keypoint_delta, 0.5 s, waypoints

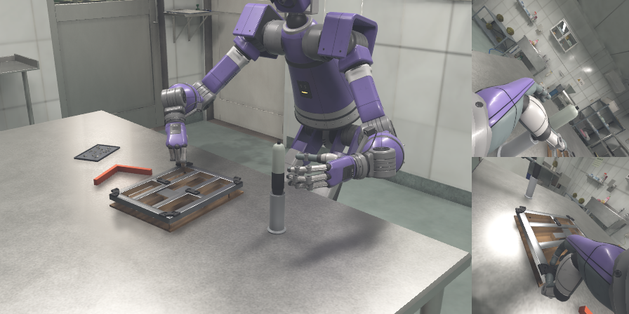R -169 600 1503, 7 100 0, 5 0 -100, 10, tips 18 29 107, 19 63 108, 7 45 63, -10 43 56. L 144 452 1143, -96 0 28, 28 0 96, 90, tips 15 5 124, 21 -99 125, 4 -100 125, -13 -100 121. Base. Camera 636, 0 35 94, 100 1 0

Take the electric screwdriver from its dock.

R494456507500500507499500494t500496500i498506500m499499510r500498509 L500500500501500504499500495t500501500i500499500m500501500r501500500 B500500500
